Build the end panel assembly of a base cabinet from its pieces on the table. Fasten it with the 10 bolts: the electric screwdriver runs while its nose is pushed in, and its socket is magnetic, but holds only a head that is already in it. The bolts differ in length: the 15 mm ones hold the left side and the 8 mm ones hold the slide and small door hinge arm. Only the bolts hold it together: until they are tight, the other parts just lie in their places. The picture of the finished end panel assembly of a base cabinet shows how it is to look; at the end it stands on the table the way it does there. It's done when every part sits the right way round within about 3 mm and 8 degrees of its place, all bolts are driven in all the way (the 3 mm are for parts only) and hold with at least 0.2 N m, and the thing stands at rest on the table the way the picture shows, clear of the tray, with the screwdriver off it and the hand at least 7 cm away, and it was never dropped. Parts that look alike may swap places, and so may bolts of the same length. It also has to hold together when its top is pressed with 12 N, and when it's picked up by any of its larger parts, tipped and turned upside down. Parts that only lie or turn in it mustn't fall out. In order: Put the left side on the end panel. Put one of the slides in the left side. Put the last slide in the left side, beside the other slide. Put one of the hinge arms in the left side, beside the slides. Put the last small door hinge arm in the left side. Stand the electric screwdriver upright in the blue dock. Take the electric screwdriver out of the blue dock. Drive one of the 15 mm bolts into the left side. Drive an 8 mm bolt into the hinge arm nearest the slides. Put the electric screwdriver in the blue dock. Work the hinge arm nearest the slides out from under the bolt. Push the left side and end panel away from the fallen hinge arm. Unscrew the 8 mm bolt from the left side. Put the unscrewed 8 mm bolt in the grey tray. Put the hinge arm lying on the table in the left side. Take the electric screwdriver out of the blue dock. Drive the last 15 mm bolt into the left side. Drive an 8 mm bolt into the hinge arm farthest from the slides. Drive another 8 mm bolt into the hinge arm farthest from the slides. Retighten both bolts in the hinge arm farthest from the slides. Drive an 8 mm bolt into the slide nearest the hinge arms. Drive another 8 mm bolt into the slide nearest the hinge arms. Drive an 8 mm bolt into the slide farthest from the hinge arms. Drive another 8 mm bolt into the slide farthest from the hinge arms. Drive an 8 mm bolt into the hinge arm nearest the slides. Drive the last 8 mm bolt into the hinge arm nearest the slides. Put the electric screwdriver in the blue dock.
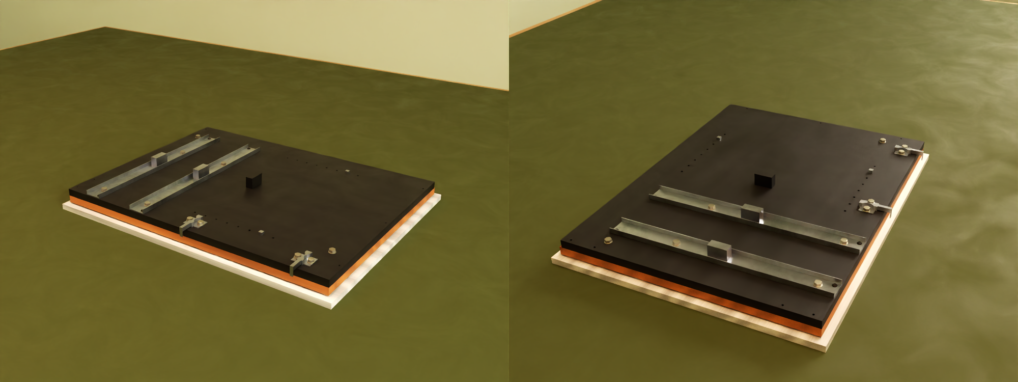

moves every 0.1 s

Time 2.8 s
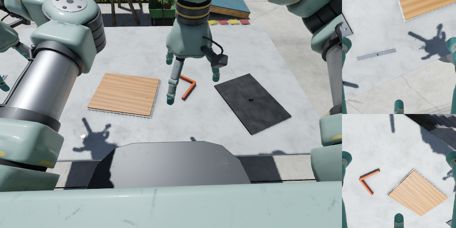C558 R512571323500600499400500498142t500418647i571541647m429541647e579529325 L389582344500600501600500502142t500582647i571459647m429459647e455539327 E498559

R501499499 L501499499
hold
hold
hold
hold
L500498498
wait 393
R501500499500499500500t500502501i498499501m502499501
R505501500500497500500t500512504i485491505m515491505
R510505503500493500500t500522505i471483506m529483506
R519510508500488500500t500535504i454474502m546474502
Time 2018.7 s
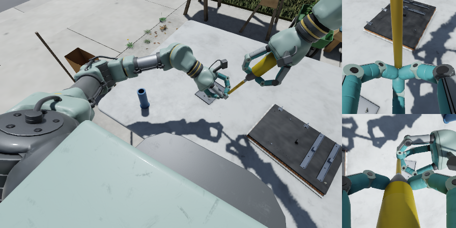C559 R561580338464593508462478590028t500477632i519511632m481511632e607508269 L551609341580553471496456410000t500507633i507495633m494496633e435586343 E530559

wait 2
L500499499
L499500499t500497498i495503497
L498502499i496503497m504503497
L498504499t500498498m503503497
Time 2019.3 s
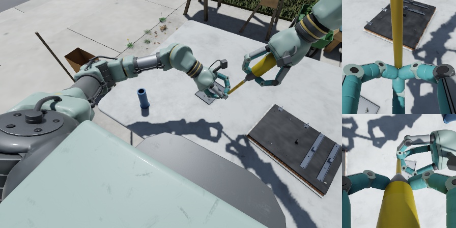C559 R561580338464593508462478590028t500477632i519511632m481511632e606508269 L550609341580553471496456410000t500507633i507495633m494496633e435586342 E530559

L497507499i497503498
L496510500t500498499i497502498m503502498
L495511500
L496511500
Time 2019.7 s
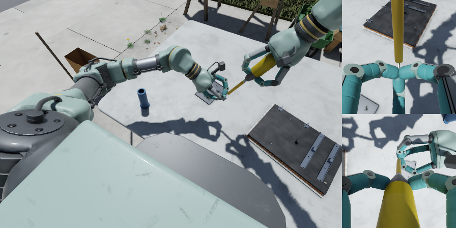C559 R561580338464593508462478590028t500477632i519511632m481511632e606509269 L550612341580553471496456410000t500507633i507496633m494496633e434587342 E530559

L497508500
hold
hold
hold
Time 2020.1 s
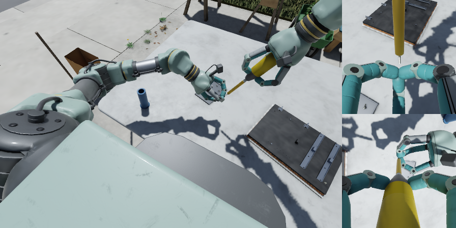C559 R561580338464593508462478590028t500477632i519511632m481511632e607509269 L549615342580553471496456410000t500507633i507496633m494496633e434588341 E530559

hold
hold
hold
Lm502502498
hold
hold
Lm503502498
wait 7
Rt501519486
Rt501519486
Rt501519486
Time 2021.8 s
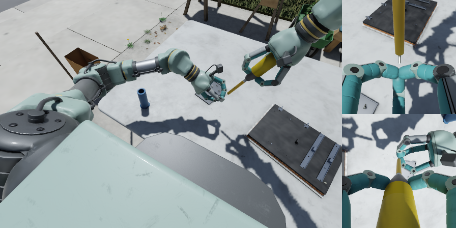C559 R561580338464593508462478590028t500477632i519511632m481511632e607509269 L549615342580553471496456410000t500507633i507496633m494496633e434588341 E530559

Rt501519486
Rt501519486
Rt501519486
Rt501519486
Rt501519486
Rt501519486i473482475
Rt501519486
Rt501519486
Rt501519486
Rt501519486i473483475
Rt501519486
Rt501519486
Rt501519486
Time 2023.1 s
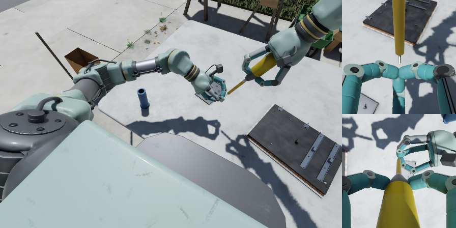C559 R561580338464593508462478590028t500477632i519511632m481511632e607509269 L549615342580553471496456410000t500507633i507496633m494496633e434588341 E530559

Rt501519486
Rt501519486
Rt501519486
Rt501519486
Rt501519486
Rt501519486
Rt501519486
Rt501519486
Rt501519486
Rt501519486m524487481
Rt501519486
Rt501519486
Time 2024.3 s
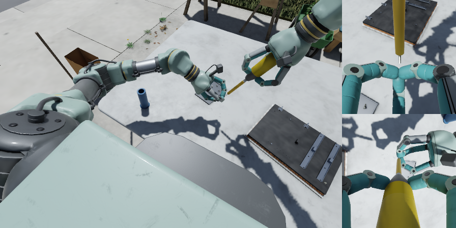C559 R561580338464593508462478590028t500477632i519511632m481511632e607509269 L549615342580553471496456410000t500507633i507496633m494496633e434588341 E530559

Rt501519486
Rt501519486
Rt501519486
Rt501519486
Rt501519486
Rt501519486
Rt501519486
Rt501519486
Rt501519486
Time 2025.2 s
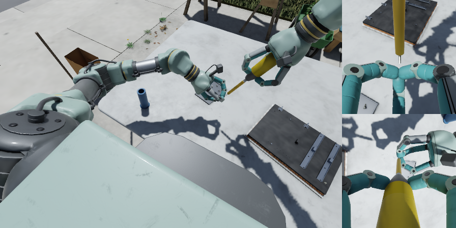C559 R561580338464593508462478590028t500477632i519511632m481511632e607509269 L549615342580553471496456410000t500507633i507496633m494496633e434588341 E530559

Rt501519486
Rt501519486
Rt501519486
Rt501519486
Rt501519486
Rt501519486
Rt501519486
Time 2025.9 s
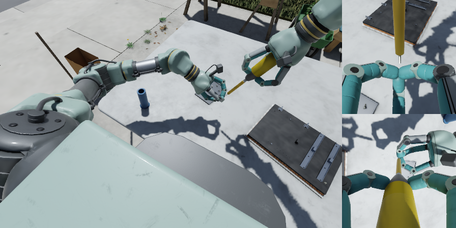C559 R561580338464593508462478590028t500477632i519511632m481511632e607509269 L549615342580553471496456410000t500507633i507496633m494496633e434588341 E530559

Rt501519486
Rt501519486
Rt501519486
Rt501519486
Rt501519486
Rt501519486
Rt501519486
Rt501519486
Rt501519486
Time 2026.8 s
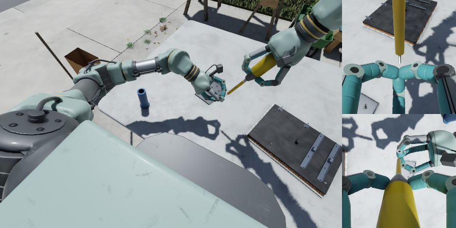C559 R561580338464593508462478590028t500477632i519511632m481511632e607509269 L549615342580553471496456410000t500507633i507496633m494496633e434588341 E530559

Rt501519486
Rt501519486
Rt501519486
Rt501519486
Rt501519486
Rt501519486
Rt501519486
Rt501519486
Rt501519486
Rt501519486
Rt501519486
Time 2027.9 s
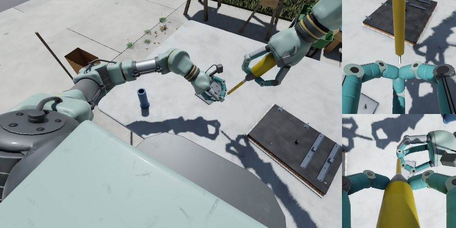C559 R561580338464593508462478590028t500477632i519511632m481511632e607509269 L549615342580553471496456410000t500507633i507496633m494496633e434588341 E530559

Rt501519486
Rt501519486
Rt501519486
Rt501519486
Rt501519486
Rt501519486
Rt501519486
Rt501519486
Rt501519486
Rt501519486
Rt501519486
Rt501519486
Rt501519486
Rt501519486
Rt501519486
Rt501519486
Rt501519486
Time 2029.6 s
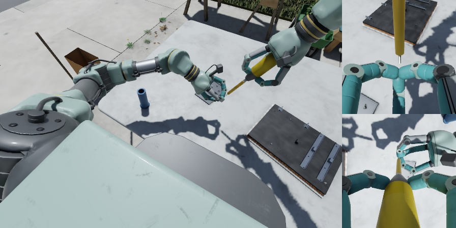C559 R561580338464593508462478590028t500477632i519511632m481511632e607509269 L549615342580553471496456410000t500507633i507496633m494496633e434588341 E530559

Rt501519486
Rt501519486
Rt501519486
Rt501519486
Rt501519486
Rt501519486
Rt501519486
Rt501519486
Rt501519486
Rt501519486m523487481
Rt501519486
Rt501519486
Rt501519486
Rt501519486
Rt501519486
Rt501519486
Rt501519486
Rt501519486
Rt501519486
Rt501519486
Rt501519486
Rt501519486 Lm503502497
Rt501519486 L498498499t500492494i489506492m511507491
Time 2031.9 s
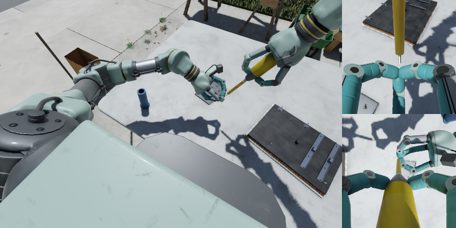C559 R561580338464593508462478590028t500477632i519511632m481511632e607509269 L549615342580553471496456410000t500507633i507496633m494496633e434588341 E530559

Rt501519486 L495497500t500486489i482510483m518511482
R501498498t501519486 L489495502t500484487i479512480m521512479
R502498499500499499500t501519486 L483492504t500481483i476513473m524515472
R507500499501496498500t501519486 L478491507498498502500t500484486i479512478m521513477
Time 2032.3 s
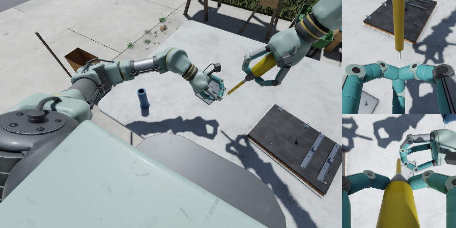C559 R561580338464593508462478590028t500477632i519511632m481511632e606509269 L546614343580553471496456410000t500505632i506497632m495496632e431587341 E530559

R514503500502491496500t501519486 L476490509494495505500t500492494i488506490m512507489
R525508501504484494500t501519486 L478492511489490509500t500505500i502498499m498499499
R536512502505477491500t501519486 L484495511484486513500t500503501i501499501m498500501
R548517503506470489500t501519486 L491500511478480518500t500508501i506496501m493497501
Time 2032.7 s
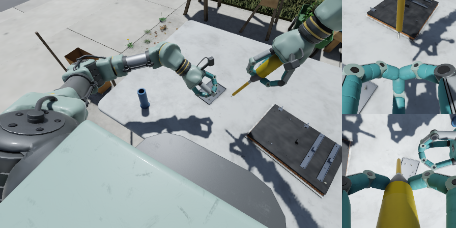C559 R567583339468595506449477583028t500477632i519511632m481511632e607510269 L540612346578556472507449415000t500508632i507496631m493496632e427584341 E530559

R556520504507464487500t501519486 L498504510473476522500t500502501i502498501m498499500
R561522505507460486500t501519486 L502506510470471524500t500507500i506496500m494496500
R563523506506458486500t501519486 L505507509470468525500t500501500i502499500m499499500
R563522506505457486500t501519486 L507507509471466525500t500506500i506497500m494497500
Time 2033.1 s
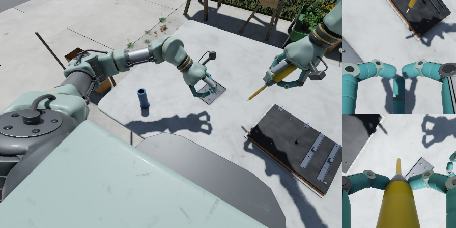C559 R585590341479598503419481556028t500477632i519511632m481511632e608515271 L539614350571566475541432439011t500514633i512493632m488493633e430580344 E530559

R563522506504456486500t501519486 L507508508471465525500t500501500i502499500m498499500
R562522506503457487500t501519486 L507508508472463525500t500506500i505497500m495497500
R560523506501459487500t501519486 L508508508473462525500t500501500i501499500m499499500
R553523506500464489500t501519486 L507508509475460525500t500506500i505497500m495497500
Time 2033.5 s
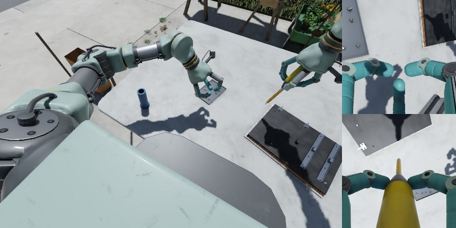C559 R604597344492600500401492515028t500477632i519511632m481511632e607521274 L540617353561576478574435481020t500518633i515491632m485491633e437578346 E530559

R544525504499469490500t501519486 L507508509476459524500t500501500i501499500m499499500
R532523502500477493500t501519486 L506508509477458523500t500505500i505497500m495497500
R521520500500485495500t501519486 L506508509479457522500t500501500i501499500m499499500
R512515499500491497500t501519486 L507507508481457522500t500505500i505497500m495497500
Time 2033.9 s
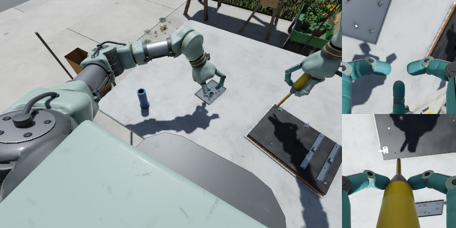C559 R615604345499600498401499488028t500477632i519511632m481511632e605528278 L542620355551584481585453524026t500521633i518489632m482489633e445576348 E530559

R505511499t501519486 L507507508482456522500t500501500i501500500m499500500
Rt501519486 L507508508483455521500t500505500i505497500m495497500
R500502499t501519486 L507508509485454520500t500501500i501500500m499500500
Rt501519486 L507509509487453520500t500506500i505497500m495497500e535500499
